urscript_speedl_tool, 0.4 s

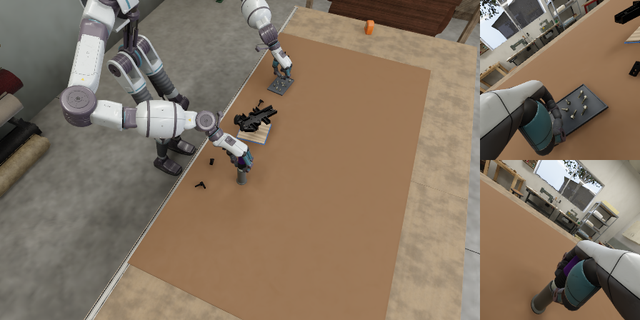R 1 1158 826, 17 97 -16, 83 -23 -51, 25, tips 21 37 152, 33 82 154, 8 82 153. L 229 1256 1505, 0 100 -1, -81 1 59, 0, tips 25 -50 132, 27 -68 135, 9 -56 79. Base. Camera 2033, 0 80 59, 100 0 0

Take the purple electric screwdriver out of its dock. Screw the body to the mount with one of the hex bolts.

speedl(in_tool([-0.001, 0.002, -0.009, 0.00, 0.00, 0.00]), a=5) # right
rq_move(232) # right
set_thumb([0.000, 0.000, 0.000]) # right
set_index([0.000, 0.000, 0.000]) # right
set_middle([0.000, 0.000, 0.000]) # right
speedl(in_tool([0.001, 0.000, -0.014, 0.01, -0.06, 0.04]), a=5) # left
rq_move(255) # left
set_thumb([0.000, 0.000, 0.000]) # left
set_index([0.000, 0.000, 0.000]) # left
set_middle([0.000, 0.000, 0.000]) # left
set_base([0.000, 0.000, 0.000])
